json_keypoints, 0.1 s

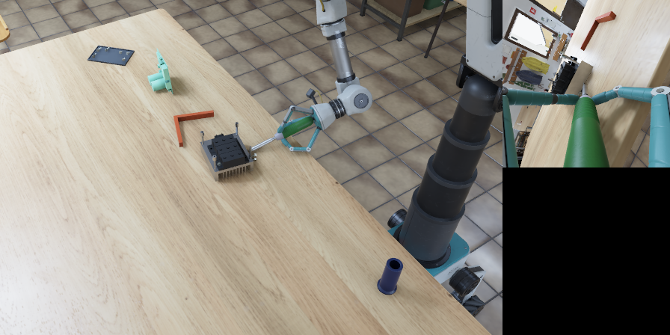R 384 -387 28, 92 -23 -31, -30 9 -95, 21, tips 0 -18 165, 14 8 166, -15 8 165. Base. Camera 1102 575 1141, -38 -58 -72, -84 54 1
{"arm": {"points": [273.5, -359.0, 65.9, 390.3, -388.5, 47.9, 377.9, -384.7, 8.6], "thumb": [0.0, -18.1, 165.3], "index": [13.6, 7.8, 165.5], "middle": [-15.4, 8.2, 165.5]}, "base": [0.0, 0.0, 0.000]}

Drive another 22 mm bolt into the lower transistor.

{"arm": {"points": [275.6, -359.6, 65.8, 390.1, -388.4, 40.3, 382.0, -385.9, 15.1], "thumb": [0.0, 0.0, 155.3], "index": [0.6, -1.2, 155.6], "middle": [5.6, -8.8, 148.5]}, "base": [0.0, 0.1, 0.000]}
